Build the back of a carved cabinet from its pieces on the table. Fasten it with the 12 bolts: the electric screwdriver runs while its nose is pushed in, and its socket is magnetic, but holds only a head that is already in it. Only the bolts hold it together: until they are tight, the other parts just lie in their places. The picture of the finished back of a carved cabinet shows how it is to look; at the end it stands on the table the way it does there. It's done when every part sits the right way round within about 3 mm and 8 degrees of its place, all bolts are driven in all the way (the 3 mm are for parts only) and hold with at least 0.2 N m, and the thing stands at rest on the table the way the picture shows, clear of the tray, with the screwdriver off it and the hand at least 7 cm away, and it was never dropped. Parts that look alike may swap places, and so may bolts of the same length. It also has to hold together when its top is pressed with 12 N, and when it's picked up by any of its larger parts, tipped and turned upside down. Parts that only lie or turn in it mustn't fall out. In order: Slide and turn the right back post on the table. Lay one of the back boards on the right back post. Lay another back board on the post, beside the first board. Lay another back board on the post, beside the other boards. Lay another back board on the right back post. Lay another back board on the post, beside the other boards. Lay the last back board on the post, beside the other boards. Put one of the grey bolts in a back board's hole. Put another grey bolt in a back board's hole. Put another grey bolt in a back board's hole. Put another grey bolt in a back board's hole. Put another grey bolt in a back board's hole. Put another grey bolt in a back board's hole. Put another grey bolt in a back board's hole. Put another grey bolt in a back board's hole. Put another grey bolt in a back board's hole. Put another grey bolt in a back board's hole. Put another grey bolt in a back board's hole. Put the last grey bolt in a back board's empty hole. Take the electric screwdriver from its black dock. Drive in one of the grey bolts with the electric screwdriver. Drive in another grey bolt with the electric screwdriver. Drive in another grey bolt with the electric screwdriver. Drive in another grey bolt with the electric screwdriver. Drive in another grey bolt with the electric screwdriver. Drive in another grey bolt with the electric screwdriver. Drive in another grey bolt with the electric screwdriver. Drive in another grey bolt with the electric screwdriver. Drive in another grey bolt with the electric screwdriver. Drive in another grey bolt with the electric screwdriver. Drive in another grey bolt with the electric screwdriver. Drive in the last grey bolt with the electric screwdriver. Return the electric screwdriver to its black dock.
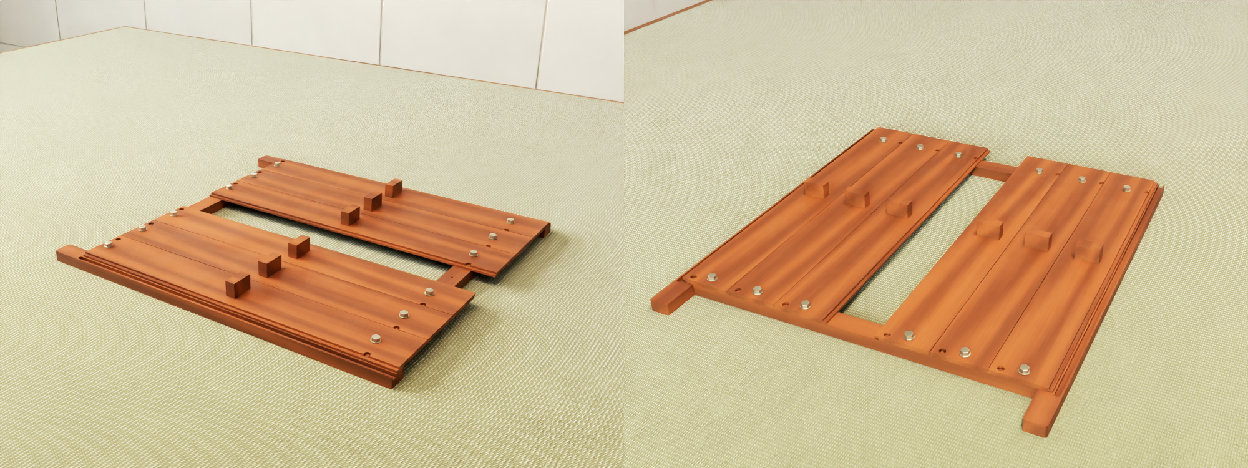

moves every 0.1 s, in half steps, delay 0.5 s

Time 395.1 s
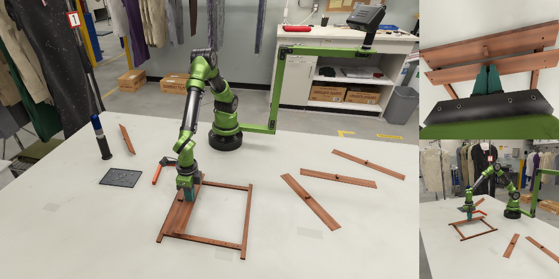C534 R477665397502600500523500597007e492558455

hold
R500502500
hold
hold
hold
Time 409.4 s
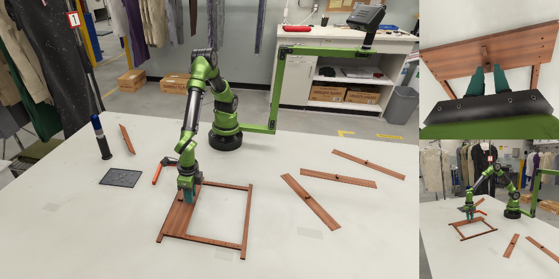C534 R479664397500600500526500597024e493557456

R603498502500578500505
R602496504501578498500
R602496504501578498503
R603500502500578500500
R606504500500578500500
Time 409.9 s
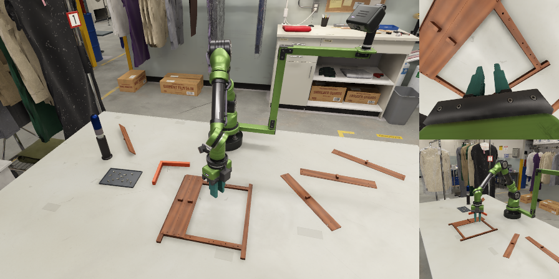C534 R504660398500600499576500565024e508553458

R608504501500576500500
R607500503500576500500
R607498503500574500500
R605498502500572500500
R604498506501568498500
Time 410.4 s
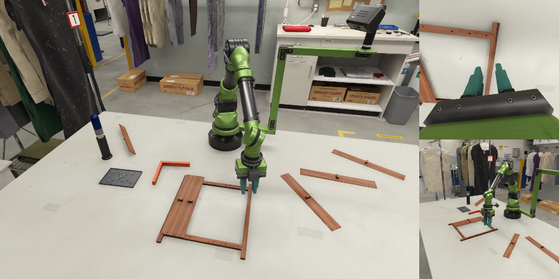C534 R532659399500600499600500500030e522552458

R601498507501562498500
R590500508500554500500e542520500
R576502507500546500500e527518495
R556502504498534499500e513512492
R540504505498522499500
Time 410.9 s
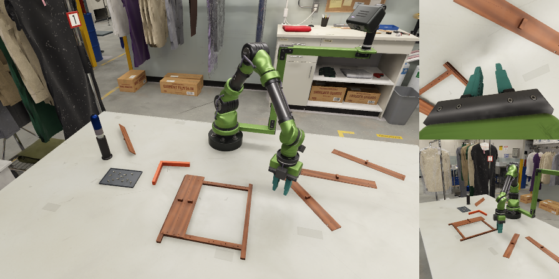C534 R560659399499600499577500436030e538556458

R522502503501512498500
hold
R501500498500500500500
R500500500
hold
